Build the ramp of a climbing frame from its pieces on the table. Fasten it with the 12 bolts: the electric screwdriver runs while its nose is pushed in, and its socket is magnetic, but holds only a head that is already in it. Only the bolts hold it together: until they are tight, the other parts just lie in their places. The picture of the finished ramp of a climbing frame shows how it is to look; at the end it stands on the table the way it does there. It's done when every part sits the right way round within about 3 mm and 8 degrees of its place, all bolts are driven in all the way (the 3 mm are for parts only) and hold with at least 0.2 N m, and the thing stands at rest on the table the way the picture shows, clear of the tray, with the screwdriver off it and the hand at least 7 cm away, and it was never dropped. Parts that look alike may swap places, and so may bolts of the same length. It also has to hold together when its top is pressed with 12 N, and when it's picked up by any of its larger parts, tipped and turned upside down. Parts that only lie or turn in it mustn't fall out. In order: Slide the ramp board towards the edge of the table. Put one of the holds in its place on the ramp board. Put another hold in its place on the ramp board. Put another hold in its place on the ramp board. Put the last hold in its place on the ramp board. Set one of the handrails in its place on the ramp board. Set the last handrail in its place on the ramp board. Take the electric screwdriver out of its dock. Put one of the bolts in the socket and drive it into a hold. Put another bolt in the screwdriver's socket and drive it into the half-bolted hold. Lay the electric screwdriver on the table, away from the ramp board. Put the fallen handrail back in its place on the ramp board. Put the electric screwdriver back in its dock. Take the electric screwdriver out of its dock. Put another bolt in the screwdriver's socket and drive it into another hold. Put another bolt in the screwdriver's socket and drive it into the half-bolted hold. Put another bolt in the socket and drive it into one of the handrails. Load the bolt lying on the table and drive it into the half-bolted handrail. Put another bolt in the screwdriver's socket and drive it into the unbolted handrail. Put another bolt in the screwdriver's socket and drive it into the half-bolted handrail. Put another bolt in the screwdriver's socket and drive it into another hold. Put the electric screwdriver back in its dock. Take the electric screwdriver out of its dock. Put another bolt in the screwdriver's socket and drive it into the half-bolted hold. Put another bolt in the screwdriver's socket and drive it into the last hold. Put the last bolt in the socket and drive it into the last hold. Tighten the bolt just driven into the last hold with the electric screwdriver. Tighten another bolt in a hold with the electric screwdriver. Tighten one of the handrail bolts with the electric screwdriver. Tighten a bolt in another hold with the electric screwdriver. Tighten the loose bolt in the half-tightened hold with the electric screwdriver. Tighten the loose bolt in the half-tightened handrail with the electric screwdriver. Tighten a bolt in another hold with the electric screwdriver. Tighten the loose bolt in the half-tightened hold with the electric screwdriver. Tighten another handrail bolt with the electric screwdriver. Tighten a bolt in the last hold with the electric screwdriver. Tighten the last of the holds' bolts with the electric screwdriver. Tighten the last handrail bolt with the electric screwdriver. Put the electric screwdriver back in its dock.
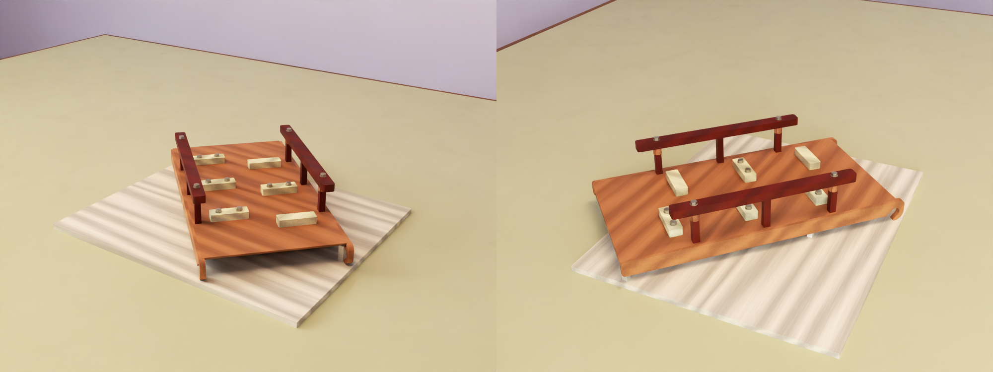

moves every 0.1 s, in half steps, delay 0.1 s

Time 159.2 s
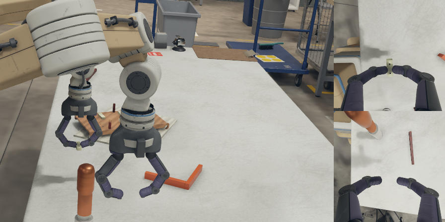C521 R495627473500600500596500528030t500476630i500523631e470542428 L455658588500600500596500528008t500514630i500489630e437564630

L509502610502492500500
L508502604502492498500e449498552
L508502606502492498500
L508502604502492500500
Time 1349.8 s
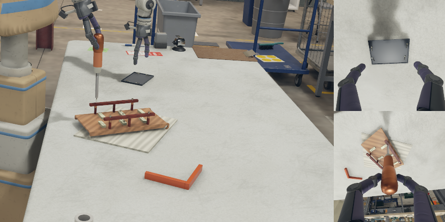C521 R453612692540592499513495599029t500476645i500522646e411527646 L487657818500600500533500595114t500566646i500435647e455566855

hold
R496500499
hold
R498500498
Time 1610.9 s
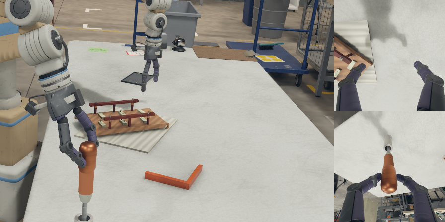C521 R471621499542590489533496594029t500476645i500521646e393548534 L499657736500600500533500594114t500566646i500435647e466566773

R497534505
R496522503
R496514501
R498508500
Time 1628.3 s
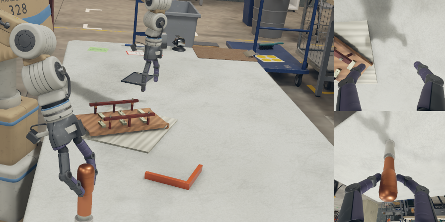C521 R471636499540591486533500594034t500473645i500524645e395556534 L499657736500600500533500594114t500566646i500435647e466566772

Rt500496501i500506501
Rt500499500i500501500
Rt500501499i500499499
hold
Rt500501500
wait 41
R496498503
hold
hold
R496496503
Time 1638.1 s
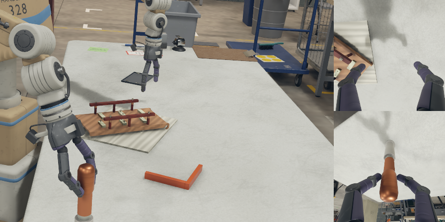C521 R470636499540591486533500594032t500475645i500523645e395556534 L499657736500600500533500594114t500566646i500435647e466566772

Rt500522492i500470487
hold
Rt500523491i500468486
hold
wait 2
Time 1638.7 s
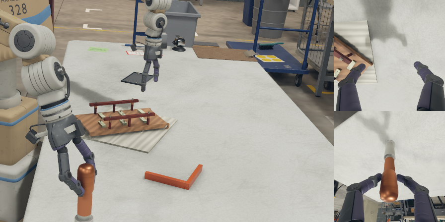C521 R470636499540591486533500594029t500477645i500522645e395556534 L499657736500600500533500594114t500566646i500435647e466566772

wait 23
R498494502
R498490502
R498472502
R496450503
R494428503
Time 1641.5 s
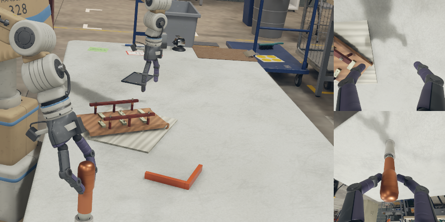C521 R471633499540591486533500595029t500477645i500522645e395555534 L499657736500600500533500594114t500566646i500435647e466566772

R494416503
R496410503
R496410503
R496416503
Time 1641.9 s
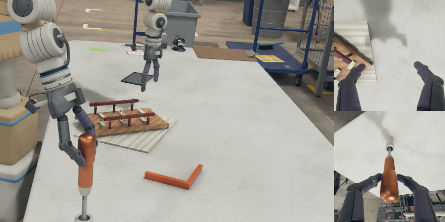C521 R470617499540591486533500595029t500477645i500522645e393548534 L499657736500600500533500594114t500566646i500435647e466566773

R499424504
R498446502
R498468502
hold
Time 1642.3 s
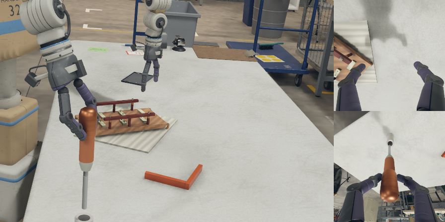C521 R470605499540591486533500595029t500477645i500522645e395542536 L499657736500600500533500594114t500566646i500435647e466566772

R496492503
hold
hold
hold
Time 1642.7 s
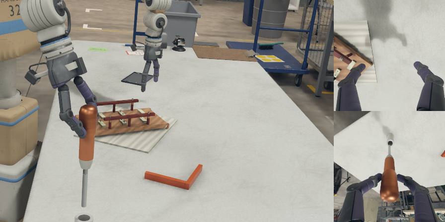C521 R470604499540591486533500594029t500477645i500522645e395541536 L499657736500600500533500594114t500566646i500435647e466566772

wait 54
Ri500467485
hold
hold
hold
hold
hold
B499503500
B496509500
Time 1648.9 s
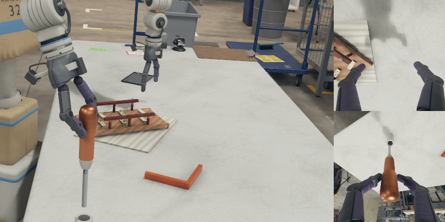C521 R470604499540591486533500594029t500477645i500522645e395541536 L499657736500600500533500594114t500566646i500435647e466566773

B493519500
B489529500
B485538500
B482545500
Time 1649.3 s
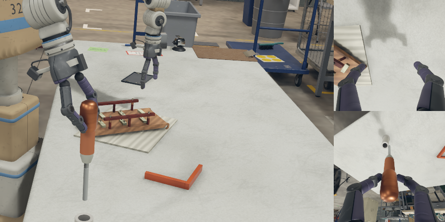C521 R470604506540591487533500594029t500477645i500522645e394541544 L498657743500600500533500594114t500566646i500435647e465566781

B480552500
B479556500
B477560500
B476563500
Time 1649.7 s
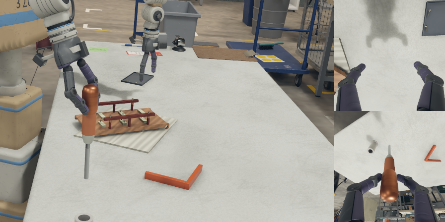C521 R467604528540591486533500595029t500477645i500522645e392541565 L496657765500600500533500594114t500566646i500435647e463566802

B476561500
B476561500
B478556500
B481551500
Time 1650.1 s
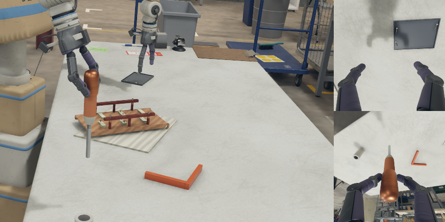C521 R464604558540591486533500594029t500477645i500522645e389541592 L493657795500600499533501594114t500566646i500435647e461566829

B483545500
B486536500
B490526500
B493517500
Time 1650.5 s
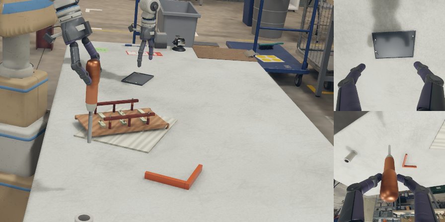C521 R463604577540591486533500594029t500477645i500522645e388541612 L492658814500600499533501594114t500566646i500435647e459566848

hold
hold
hold
hold
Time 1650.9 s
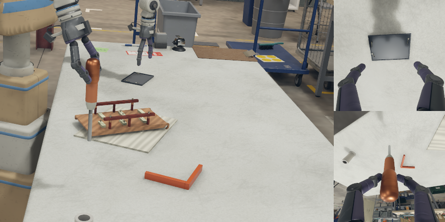C521 R462604579540591486533500594029t500477645i500522645e387541617 L491657816500600500533500594114t500566646i500435647e459566853

hold
hold
hold
hold
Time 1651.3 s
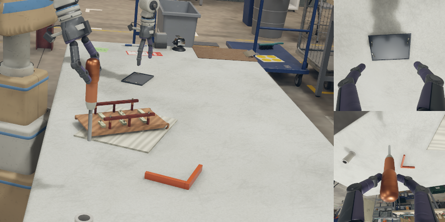C521 R462604579540591486533500594029t500477645i500522645e387541617 L491657816500600500533500594114t500566646i500435647e458566853

hold
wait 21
Lt500495500i500503500
L496498503t500486500i500512500
L494498503
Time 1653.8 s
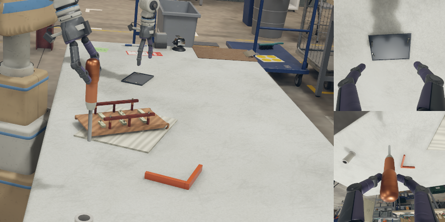C521 R462604579540591486533500594029t500477645i500522645e387541617 L491657816500600500533500594112t500565646i500436647e459566853

L491498506i500511500
L485496509t500497500i500511500
L487496507t500497500i500512497
L491498504502498500500t500495500i500512493
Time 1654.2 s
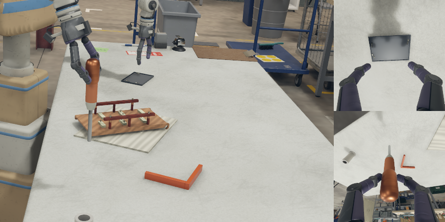C521 R462604579540591486533500594029t500477645i500522645e387541617 L490657817500600500533500594085t500552646i500450647e458566854

L494498503t500492498i500513486
L496498503500500500500t500492495i500511487
Lt500492492i500510491
Lt500491490i500510496
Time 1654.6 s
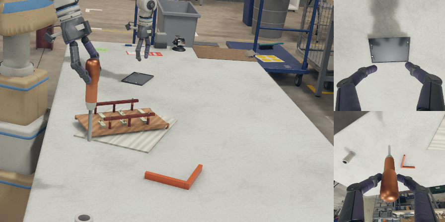C521 R462604579540591486533500594029t500477645i500522645e387541617 L489657817500600501532499595063t500545645i500465637e457566855

Lt500488489i500504499
Li500505500
Lt500493496
Lt500495499
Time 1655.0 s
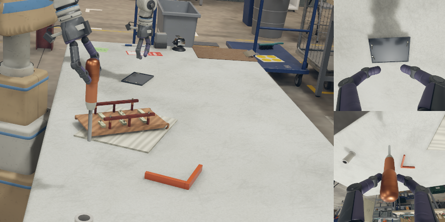C521 R462604579540591486533500594029t500477645i500522645e387541617 L489657817500600500532500595039t500530631i500475631e457566855

Lt500495500
Lt500505502i500502499
Lt500498500i500500499
Li500499500
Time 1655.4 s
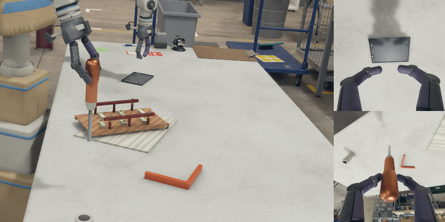C521 R462604579540591486533500594029t500477645i500522645e387541617 L489657817500600500532500595032t500526631i500477631e457566855

Li500499500
Lt500498499
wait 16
Ri500467484
hold
hold
hold
Rt500522492
hold
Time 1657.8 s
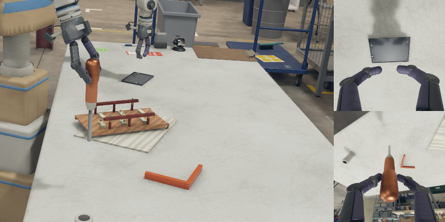C521 R462604579540591486533500594029t500477645i500522645e387541617 L489657817500600500532500595030t500523630i500477630e457566855

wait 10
Rt500523491
hold
Ri500467485
hold
hold
hold
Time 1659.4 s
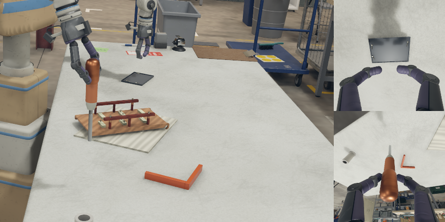C521 R462604579540591486533500594029t500477645i500522645e387541617 L489657817500600500532500595030t500523630i500477630e457566855

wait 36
Lt500503500i500497500
L498500498500508498500t500511503i500485508
L495504495500520498500t500515511i500478516
L491510487499546496500t500518515
L488518480499574494500
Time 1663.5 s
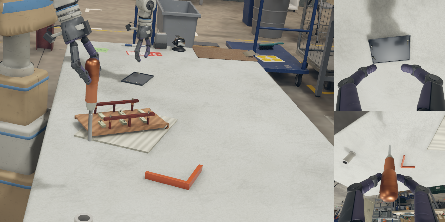C521 R462604579540591486533500594029t500477645i500522645e387541617 L488658816501600500542500591060t500536638i500460642e457566855

L487524474500592492500i500497502
L487526472500600492500
L486526470502600491500e511506482
L485528472504598491500t500502500
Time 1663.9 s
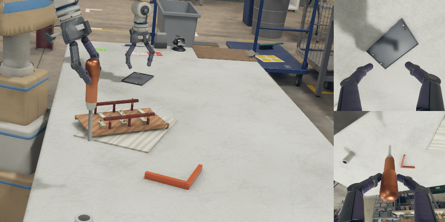C521 R462604579540591486533500594029t500477645i500522645e387541617 L486663811505600498588496547075t500545646i500454646e458568853

L483526473504596489500
L483526475504596489500t500501500
L486526480504576491500
L492528489503546495500
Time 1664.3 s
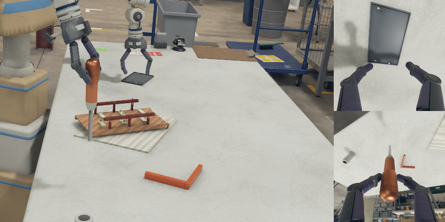C521 R462604579540591486533500594029t500477645i500522645e387541617 L483669805510599496598489482076t500547646i500454646e460570850

L495522497502520498500
L498514500
L498510502
L498510502
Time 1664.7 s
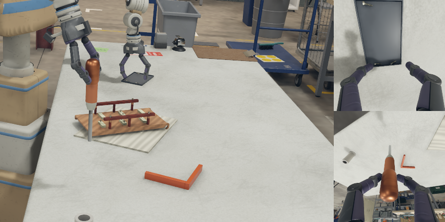C521 R462604579540591486533500594029t500477645i500522645e387541617 L483674803511599496594488468076t500546646i500454646e460572848

Ri500468485 L500508502
L502506502
L504504501
L504502501
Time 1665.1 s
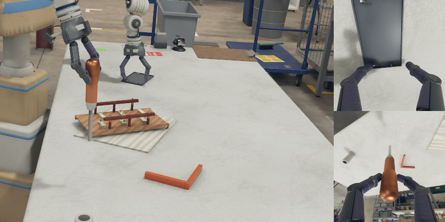C521 R462604579540591486533500594029t500477645i500522645e387541617 L483676803511599496594488468076t500546646i500454646e460573848

L506500499
L508500499
L512500498
L514500497i500502501
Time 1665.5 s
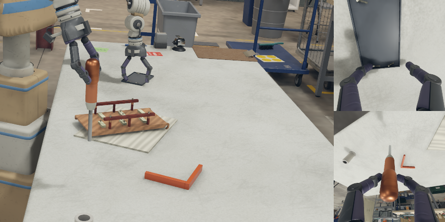C521 R462604579540591486533500594029t500477645i500522645e387541617 L485676803511599496594488468077t500546646i500452646e461574847

L514500497
L512500500i500503501
L508500500i500504501
Li500505501
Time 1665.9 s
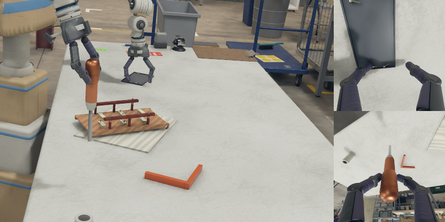C521 R462604579540591486533500594029t500477645i500522645e387541617 L488676802511599496594489468078t500546646i500452646e461574845

L500498502e503494493
L500494500
L500482500i500504500
L498468500i500500499
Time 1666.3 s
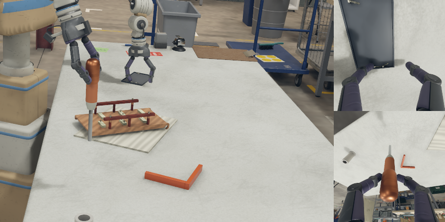C521 R462604579540591486533500594029t500477645i500522645e387541617 L488676802511599496594488468074t500546646i500456647e462573844

L498456502i500498499
L496452503
L498458502
L498470500
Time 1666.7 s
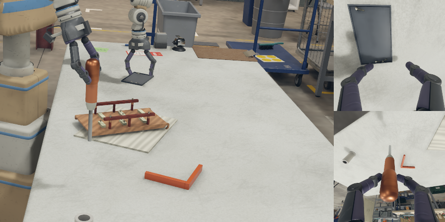C521 R462604579540591486533500594029t500477645i500522645e387541617 L488667802512599496594488468075t500546646i500455646e462569846

L498484502
L498492502
hold
hold
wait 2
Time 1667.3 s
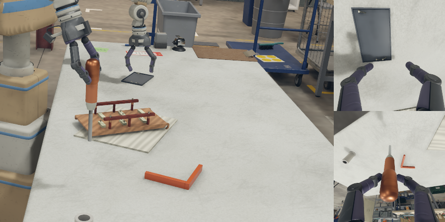C521 R462604579540591486533500594029t500477645i500522645e387541617 L488664802511599496594488468076t500546646i500454646e461566847

hold
hold
hold
hold
hold
Rt500523490
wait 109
Ri500468486
hold
hold
Ri500467485 Lt500499500i500502500
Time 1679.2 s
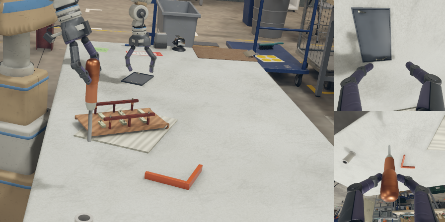C521 R462604579540591486533500594029t500477645i500523645e387541617 L488664802511599496594488468076t500546646i500454646e461566847

Lt500492494i500512486
L496500503t500489488i500512486
L494506503t500488485i500511487
L493514503t500490490i500509494
